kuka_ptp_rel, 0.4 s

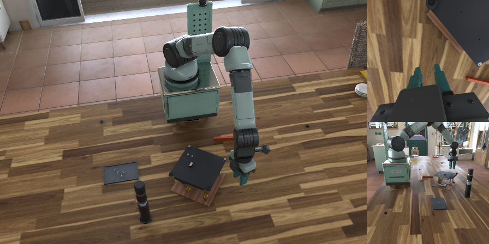R joints -27 52 -20 91 24 42 69, 523 98 135, 0 0 -100, -95 -31 0, 30. Camera 1272 -223 1213, -71 11 -70, 18 98 -3

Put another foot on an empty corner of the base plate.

PTP_REL {A1 -7.33, A2 2.12, A3 2.96, A4 -3.05, A5 -2.47, A6 -0.18, A7 -0.60}
